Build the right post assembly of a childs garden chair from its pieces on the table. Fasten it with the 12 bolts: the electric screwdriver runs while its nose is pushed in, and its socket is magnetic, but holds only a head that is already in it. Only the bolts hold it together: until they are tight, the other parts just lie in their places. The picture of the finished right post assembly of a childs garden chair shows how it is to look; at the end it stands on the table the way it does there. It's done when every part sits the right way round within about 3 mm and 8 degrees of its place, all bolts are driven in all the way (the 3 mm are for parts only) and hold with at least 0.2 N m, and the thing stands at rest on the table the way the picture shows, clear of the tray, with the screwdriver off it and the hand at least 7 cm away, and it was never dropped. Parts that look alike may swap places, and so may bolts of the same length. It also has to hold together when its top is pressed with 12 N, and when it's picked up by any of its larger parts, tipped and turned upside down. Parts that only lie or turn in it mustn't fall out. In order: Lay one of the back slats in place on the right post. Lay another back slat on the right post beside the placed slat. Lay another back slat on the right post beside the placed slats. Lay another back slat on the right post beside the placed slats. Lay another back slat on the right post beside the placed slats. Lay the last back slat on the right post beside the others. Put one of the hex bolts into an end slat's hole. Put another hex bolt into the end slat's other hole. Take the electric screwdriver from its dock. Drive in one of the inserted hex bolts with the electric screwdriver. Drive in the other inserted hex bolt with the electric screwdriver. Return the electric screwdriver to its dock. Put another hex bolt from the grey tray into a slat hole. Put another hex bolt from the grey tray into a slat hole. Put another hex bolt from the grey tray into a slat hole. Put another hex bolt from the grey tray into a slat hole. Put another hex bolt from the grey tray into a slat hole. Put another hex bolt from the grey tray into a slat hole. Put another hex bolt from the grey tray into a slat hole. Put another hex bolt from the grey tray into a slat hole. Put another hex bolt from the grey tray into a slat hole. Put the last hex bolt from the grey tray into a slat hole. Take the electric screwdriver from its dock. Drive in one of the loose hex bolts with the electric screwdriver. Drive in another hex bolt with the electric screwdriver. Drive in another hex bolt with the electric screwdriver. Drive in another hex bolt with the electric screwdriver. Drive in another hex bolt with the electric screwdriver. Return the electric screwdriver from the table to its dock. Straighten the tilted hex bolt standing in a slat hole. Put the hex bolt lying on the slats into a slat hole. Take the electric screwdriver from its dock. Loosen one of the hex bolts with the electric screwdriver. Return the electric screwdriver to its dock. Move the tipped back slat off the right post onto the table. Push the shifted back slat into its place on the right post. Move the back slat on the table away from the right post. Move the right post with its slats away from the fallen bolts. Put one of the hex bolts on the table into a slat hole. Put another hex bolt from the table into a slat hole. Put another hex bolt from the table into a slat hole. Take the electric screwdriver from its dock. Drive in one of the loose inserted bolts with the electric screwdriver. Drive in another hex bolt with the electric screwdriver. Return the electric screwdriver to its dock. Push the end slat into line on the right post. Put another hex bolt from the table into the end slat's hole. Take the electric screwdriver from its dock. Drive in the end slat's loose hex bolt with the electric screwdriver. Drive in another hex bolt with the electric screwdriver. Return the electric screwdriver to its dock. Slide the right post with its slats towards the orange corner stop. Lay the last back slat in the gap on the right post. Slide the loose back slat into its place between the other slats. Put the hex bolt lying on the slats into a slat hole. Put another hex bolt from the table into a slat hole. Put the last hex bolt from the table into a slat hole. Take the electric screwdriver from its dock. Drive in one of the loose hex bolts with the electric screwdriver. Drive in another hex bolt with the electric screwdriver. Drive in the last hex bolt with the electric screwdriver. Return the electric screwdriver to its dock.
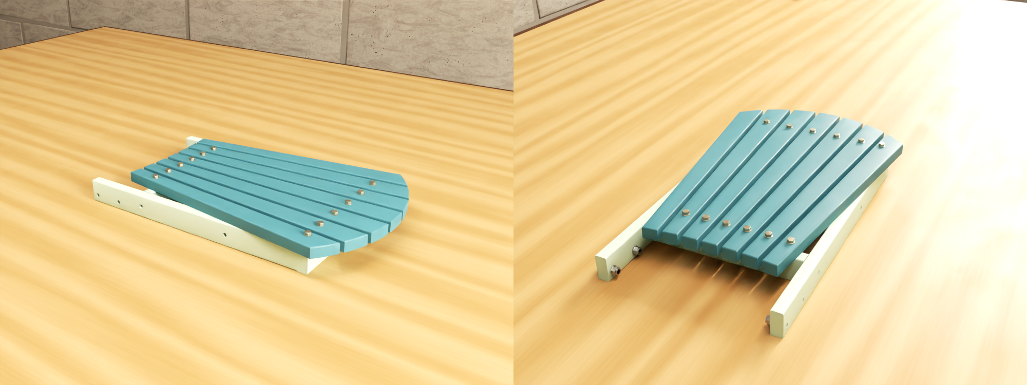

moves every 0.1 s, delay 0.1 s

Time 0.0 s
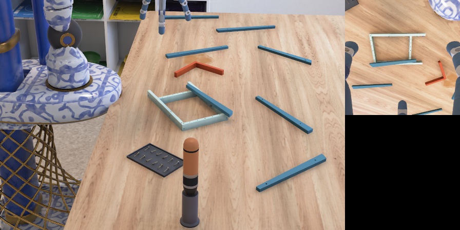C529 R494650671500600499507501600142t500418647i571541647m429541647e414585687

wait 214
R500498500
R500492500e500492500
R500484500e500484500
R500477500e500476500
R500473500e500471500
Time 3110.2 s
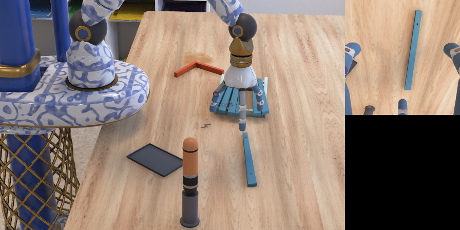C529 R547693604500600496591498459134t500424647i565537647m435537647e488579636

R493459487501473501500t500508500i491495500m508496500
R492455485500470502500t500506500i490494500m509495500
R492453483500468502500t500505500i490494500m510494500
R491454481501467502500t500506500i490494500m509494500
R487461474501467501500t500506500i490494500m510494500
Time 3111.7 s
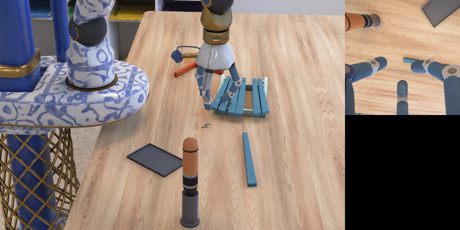C529 R523659552500600500532500595053t500460645i527516644m473516644e471578610

R480502462i509505501
R482502466
R484502469
R486502474
R488502478
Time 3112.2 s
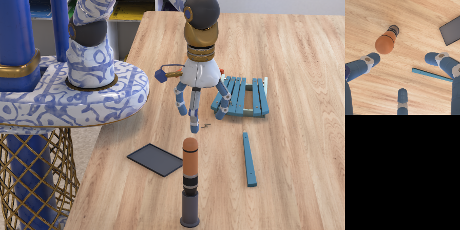C529 R515660535500600500524500597079t500452646i541524647m459524647e471584601

R490501482
R493501486
R496501492
hold
hold
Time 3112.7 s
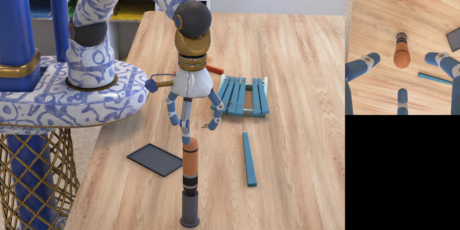C529 R511661526500600500524500597079t500452646i541524647m459524647e471588595

hold
hold
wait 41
R501505499501500502500
R501514499503500505500
R502523500503500505500
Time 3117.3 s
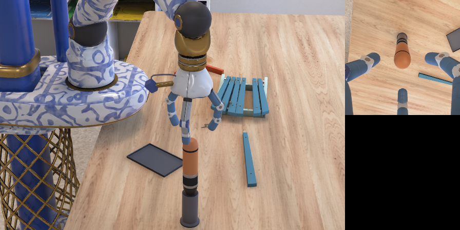C529 R511662526498600501524500597079t500452646i541524647m459524647e472591594

R501528500501500503500t500501500i499499500m501499500
R500530500t500505500i496498500m504497500
R501530500t500506500i495497500m505497500
R501529501
R500525501t500505500i496498500m504498500
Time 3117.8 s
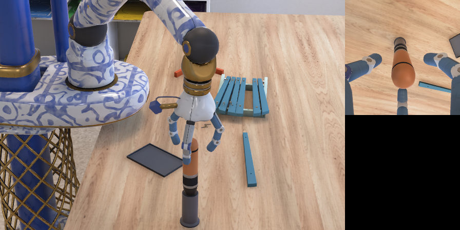C529 R512677526494600503524499597071t500457646i538522647m462522647e475595591

R499521500t500504500i496498500m504497500
R499519499t500504500i495498500m504498500
R500515499t500504500i494496499m506497499
R500511500t500512497i485491495m515491495
R500507501t500500501i500499500m501500500
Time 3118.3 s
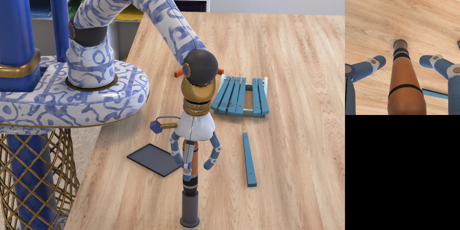C529 R512687526494600502524499597059t500463646i532519647m468519647e476597589

Rt500497501i504502501m496502501
R500500500
Ri503502501
hold
hold
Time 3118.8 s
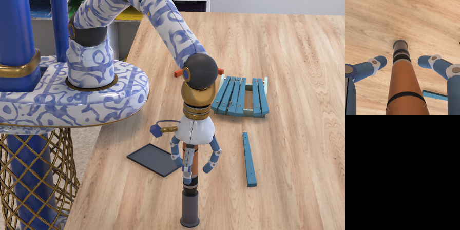C529 R512689526494600502524499597058t500463647i532518647m468518646e476598589

hold
R500501500
R500502501
R500503501
R501502500
R501502500
R500502500
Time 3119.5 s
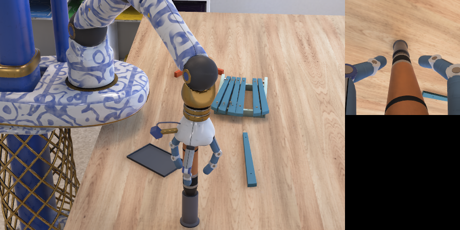C529 R512690526494600502524499597058t500463647i532518647m468518646e476598589

R500502500
R500502500
R500503500
R500503500
R500503500
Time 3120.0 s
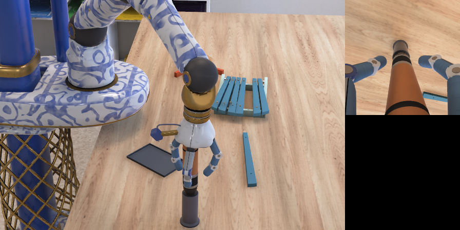C529 R512691526494600502524499597058t500463647i532518647m468518646e476599589

R500500500
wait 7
R500501500
R500502500t500501500i499500500
Rt500506500i494497500m505497500
R500502500t500512500i490494500m510494500
Rt500512500i489494500m510494500
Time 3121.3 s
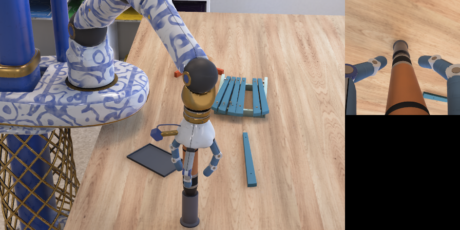C529 R512691526494600502524499597055t500465647i531518647m469518646e476599589

Ri490494500m510494500
Rt500503500i495497500m504498500
R500502500t500500499i500500499m504498500
Rt500508497i491495496m506497497
Rt500516493i480488490m516491491
Rt500524489i471483482m525486484
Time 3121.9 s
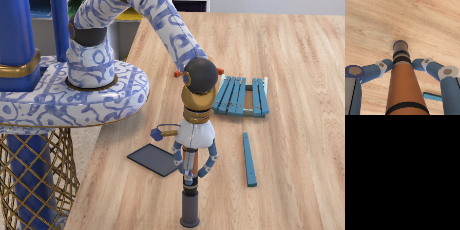C529 R512691526494600502524499597030t500476646i521513647m482510645e476599589

Rt500524488i470482481m526485483
hold
Rm525486484
Ri471481481
hold
hold
hold
hold
hold
Ri472481481
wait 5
Ri472480481
hold
hold
hold
hold
R500500500
R500493500
R500482500
R500469500
R500459500
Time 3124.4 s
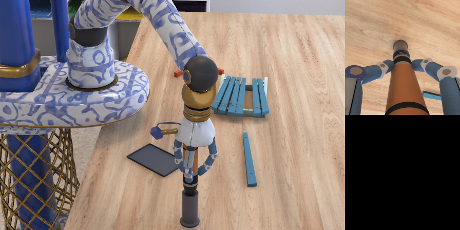C529 R512687526494600502524499597029t500477646i521512647m483510645e475597590

R500452500
R501449503
R509457513500497500500
R519469524500494500500
R527482535501491500500
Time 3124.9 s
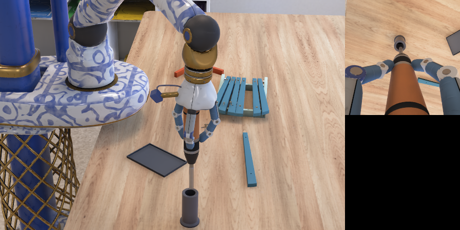C529 R513666528494600502523500597029t500477646i521512647m483511645e474591594

R531492541500489500500m523485484
R533498543500488500500i471481480m523485485
R534499543500488500500
R534500542501488500500
R533500543501488500500
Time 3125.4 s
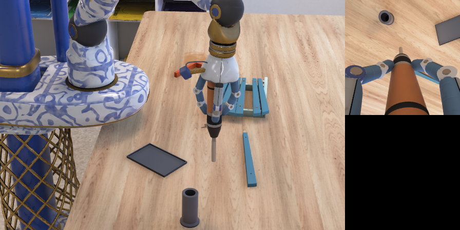C529 R528662549494600500504500600029t500477646i521512647m483510645e476583606

R531499545500488500500
R529499547500488500500
R525499549500488500500
R521499550500488500500
R517498551501488500500
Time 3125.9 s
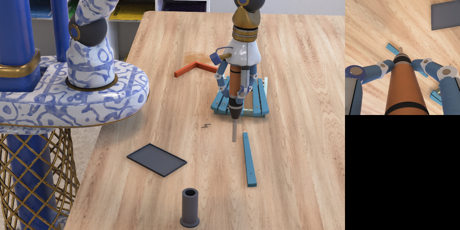C529 R543663576494600498480500598029t500477646i521512647m483510645e479579618

R516497550501488500500
R515498550500488500500
R513499552500488500500
R509499553501488500500
R505498553501488500500
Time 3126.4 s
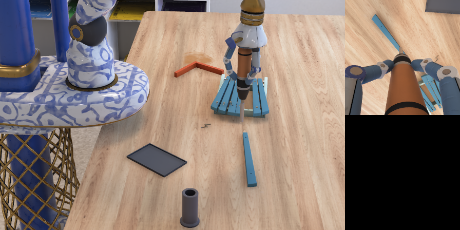C529 R549663603494600497459501591029t500477646i521512647m483510645e478575628

R503498553500488500500
R502499553500488501500
R499502553500488501500
R494506552501488501500
R489508552501488500500
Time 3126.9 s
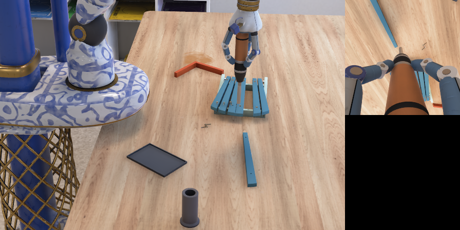C529 R548664631494600495440500580029t500477646i521512647m483510645e476572636

R487509550500488500500
R488509546500489501500m523485485
R489509542501490501500
R491511536501492501500
R492513532500494500500
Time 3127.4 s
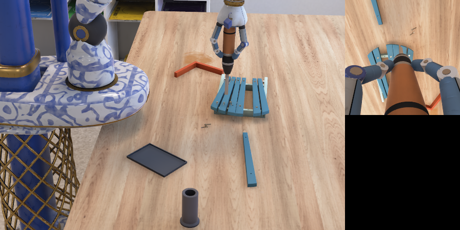C529 R541669654495600494426500567029t500477646i521512647m483510645e474570643

R493515525500497500500
R495515520
R496514515
R496511511
R497506506
